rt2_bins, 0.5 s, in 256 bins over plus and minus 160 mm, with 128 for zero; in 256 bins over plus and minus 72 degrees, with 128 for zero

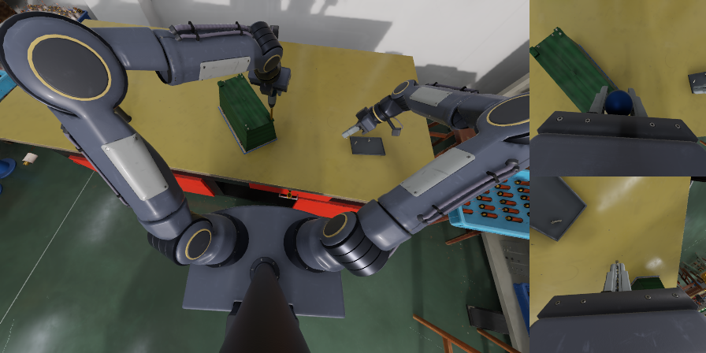R 489 -307 870, -1 49 -87, -80 51 30, 2. L 531 -2 1035, 47 -13 -87, -26 -97 0, 35. Base. Camera 30 2 1469, 39 2 -92, 5 -100 0

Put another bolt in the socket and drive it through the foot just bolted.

0 118 178 154 138 183 65 255 128 128 128 128 128 128 255 128 128 128
